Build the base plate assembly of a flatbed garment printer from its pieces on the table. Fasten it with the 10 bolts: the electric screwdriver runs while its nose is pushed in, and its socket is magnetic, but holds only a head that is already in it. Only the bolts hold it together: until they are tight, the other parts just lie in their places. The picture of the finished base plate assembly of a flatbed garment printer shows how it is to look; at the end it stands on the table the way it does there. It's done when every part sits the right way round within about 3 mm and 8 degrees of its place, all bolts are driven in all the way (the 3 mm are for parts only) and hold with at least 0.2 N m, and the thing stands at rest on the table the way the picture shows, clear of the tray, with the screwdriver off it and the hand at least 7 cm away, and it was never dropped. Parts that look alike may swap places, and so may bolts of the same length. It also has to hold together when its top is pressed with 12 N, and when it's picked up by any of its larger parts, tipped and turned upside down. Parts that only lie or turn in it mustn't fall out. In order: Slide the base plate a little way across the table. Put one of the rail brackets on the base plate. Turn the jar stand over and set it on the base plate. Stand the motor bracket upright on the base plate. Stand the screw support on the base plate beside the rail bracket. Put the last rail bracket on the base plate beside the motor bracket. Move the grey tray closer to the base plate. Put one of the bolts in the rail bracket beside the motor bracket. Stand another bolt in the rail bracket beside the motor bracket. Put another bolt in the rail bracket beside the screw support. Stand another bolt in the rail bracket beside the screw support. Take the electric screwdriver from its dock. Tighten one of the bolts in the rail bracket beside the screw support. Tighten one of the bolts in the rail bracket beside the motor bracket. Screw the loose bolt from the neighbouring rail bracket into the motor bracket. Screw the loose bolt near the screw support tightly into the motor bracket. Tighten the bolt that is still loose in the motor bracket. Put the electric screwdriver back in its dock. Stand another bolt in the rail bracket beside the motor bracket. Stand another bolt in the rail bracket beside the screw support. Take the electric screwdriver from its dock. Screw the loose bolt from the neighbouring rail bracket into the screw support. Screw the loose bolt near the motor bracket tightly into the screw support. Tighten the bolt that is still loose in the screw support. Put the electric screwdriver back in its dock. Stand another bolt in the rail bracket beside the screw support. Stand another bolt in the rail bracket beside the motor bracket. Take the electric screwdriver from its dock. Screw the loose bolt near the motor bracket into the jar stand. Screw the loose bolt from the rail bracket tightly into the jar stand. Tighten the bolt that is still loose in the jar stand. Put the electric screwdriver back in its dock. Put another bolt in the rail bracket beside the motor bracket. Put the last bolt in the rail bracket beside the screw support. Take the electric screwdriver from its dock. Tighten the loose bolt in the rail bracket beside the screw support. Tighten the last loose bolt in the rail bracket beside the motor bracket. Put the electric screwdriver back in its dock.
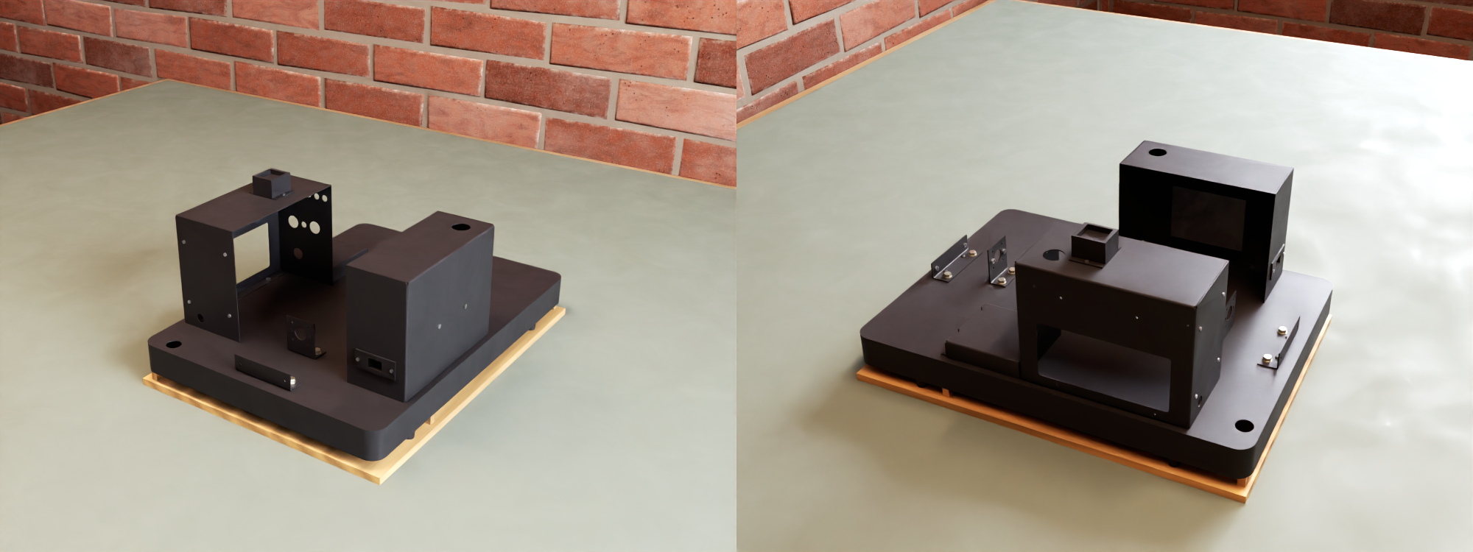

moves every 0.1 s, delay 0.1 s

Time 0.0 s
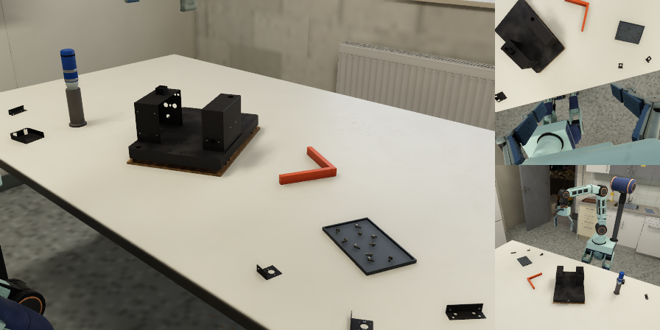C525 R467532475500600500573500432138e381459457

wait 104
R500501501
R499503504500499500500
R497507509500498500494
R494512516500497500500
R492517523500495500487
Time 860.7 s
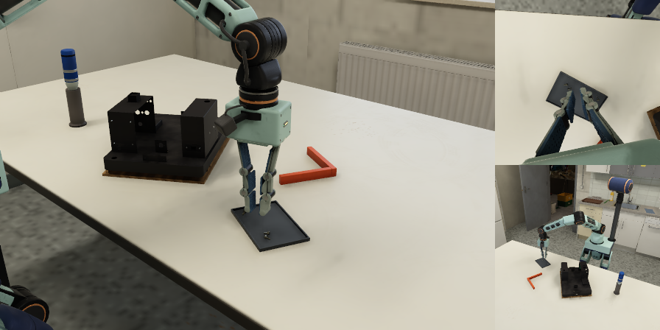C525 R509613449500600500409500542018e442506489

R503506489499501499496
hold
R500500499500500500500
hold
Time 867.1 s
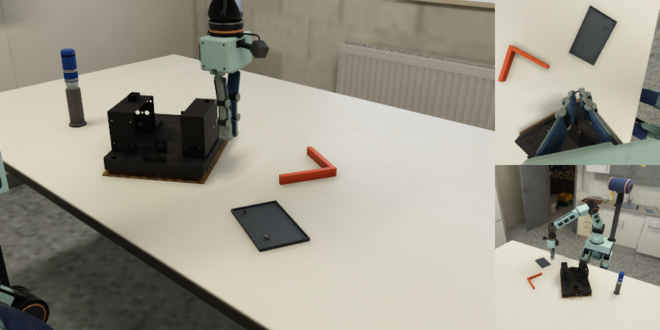C525 R492589496501600499473499404011e414481495

R483485533501465500500
R482488533501465501500
R483492533500465501500
R483496534500465500500e490496503
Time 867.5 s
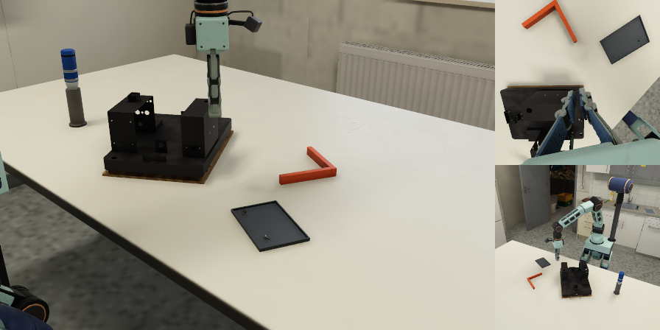C525 R484584511501600500527500404011e408476493

R484498533500465500500
R484500531500467501500
R486501527500472501500
R489502521501478500500
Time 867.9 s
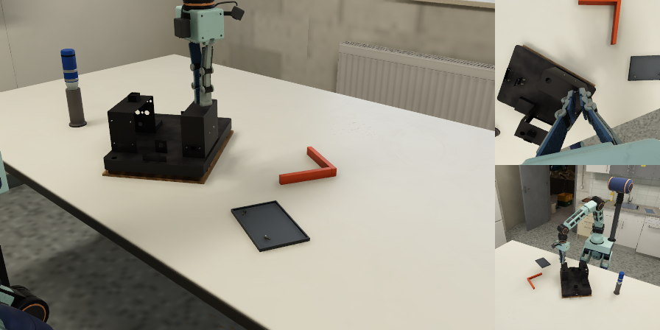C525 R478584522500600499565499424011e405476494

R493502513501485500500
R496501506500492500500
R499500503500497500500
hold
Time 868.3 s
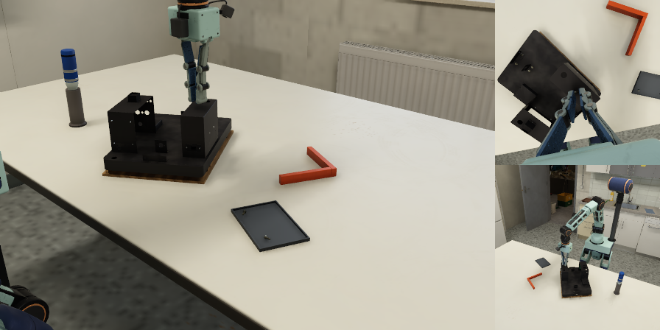C525 R476585526501600500576499435011e404475495

hold
hold
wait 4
R500502501
R499505501
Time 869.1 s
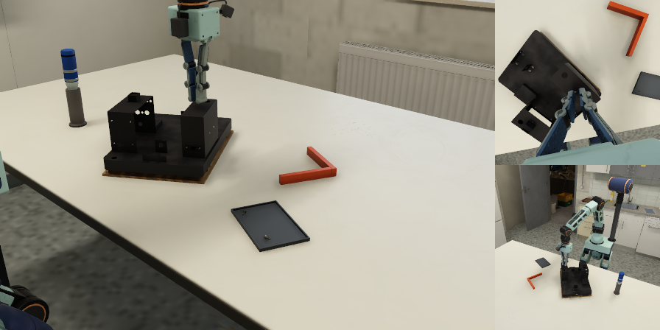C525 R476585526500600500576500435011e405476495

R499507501
R499508501
R500507500
R500505500
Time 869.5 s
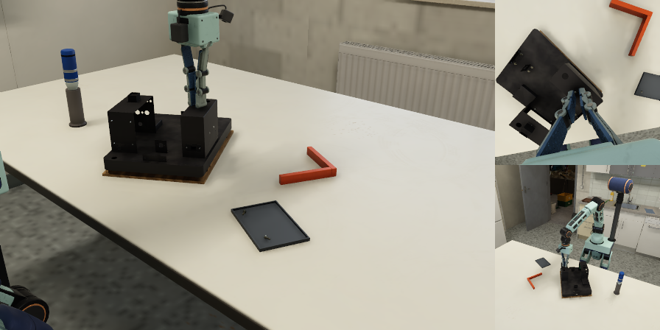C525 R476589527500600500576500435011e405477496

R500503500
R500501500
hold
hold
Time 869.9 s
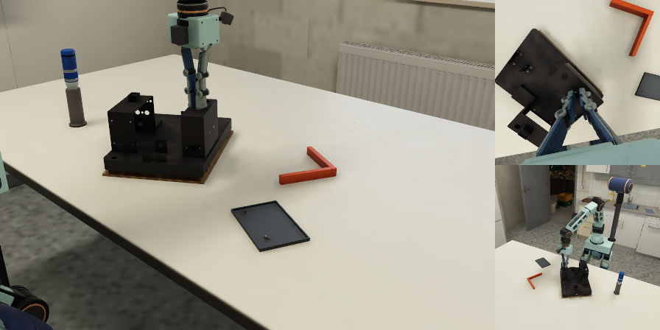C525 R476589527500600500576500435011e405477496

hold
R500501500500500500506
hold
hold
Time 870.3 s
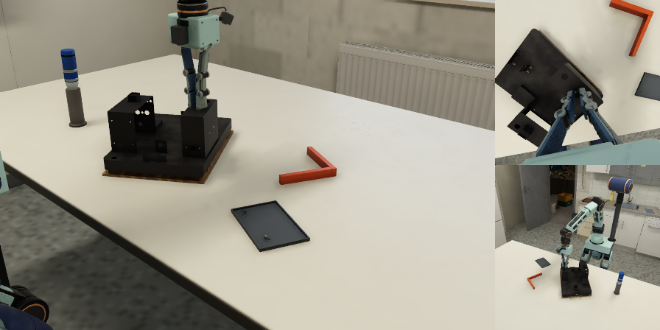C525 R476589527501600500576500435016e405477496

hold
hold
hold
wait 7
R500500500
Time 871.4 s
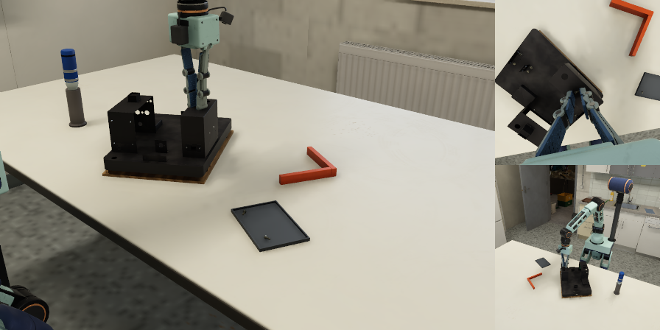C525 R476589527501600500576500435017e405477496

R500497500
R500494500500502500500
R501491501501505499497
R501490501502511498500
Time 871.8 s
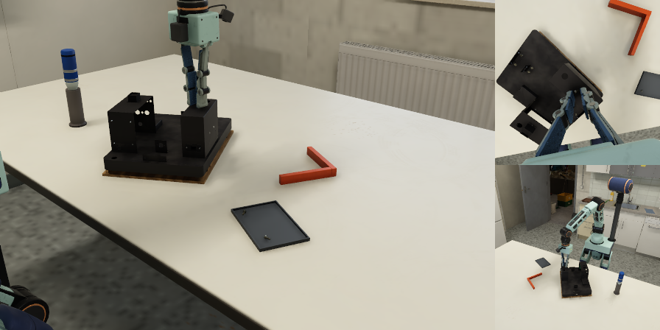C525 R476586527501600501573500432014e404476495

R501492500503518497500
R501495501503526495500
R501498501503531494495
R500500501503533493500e481497507
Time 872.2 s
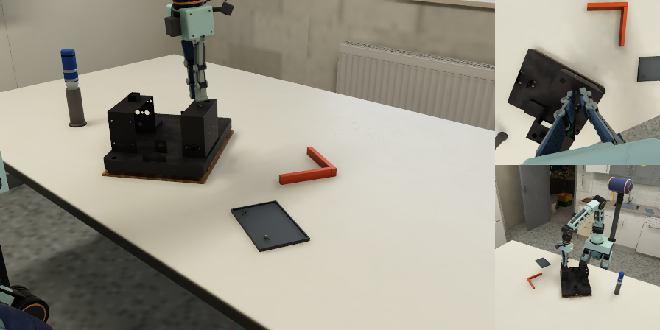C525 R477584527509600504544499410007e399473494

R500500501503534493500
R499500502502535493500
R500500502500534492500
R500500503498534492500
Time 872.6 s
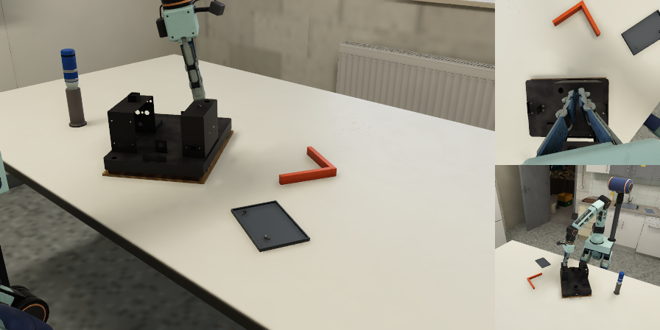C525 R477584528522597497486500401008e390474500

R499500503498534492492
R499501503497531492500
R499501503495528491500
R498502504492523488500e472531538
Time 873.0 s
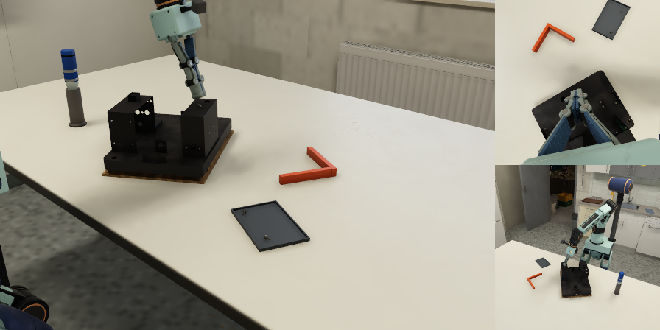C525 R476584529530593480444500417000e382482513

R497502503489516485500
R497502503487508483500
R497503502484503481500
R496503502483501480500
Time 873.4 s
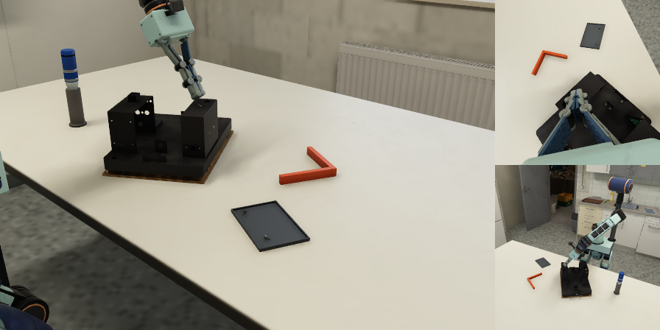C525 R475585530546579461435500424000e366498528

R496502503483500480500
R497502503483500480500
R498504502483500480500
R497505502484499482500
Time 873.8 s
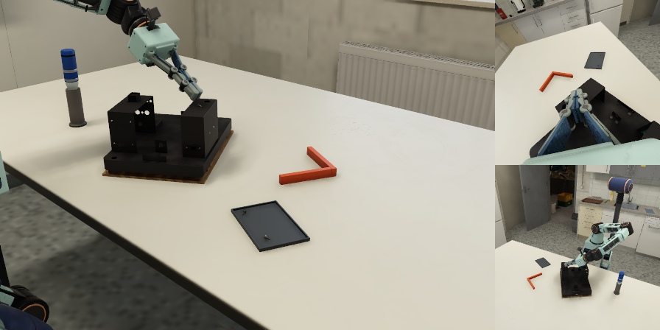C525 R473586532566549444435501424000e350524538

R498504501487500485500
R499503501491500489500
R499502500494500493500
R499501500496500496500
